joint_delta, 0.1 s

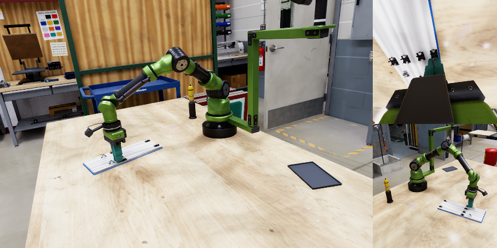R joints -29 53 -38 79 15 70 132, 509 49 27, 0 0 -100, -23 97 0, 6. Camera 621 1013 473, -38 -86 -33, -90 43 -8

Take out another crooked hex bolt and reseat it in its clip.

R499497498499496505499497
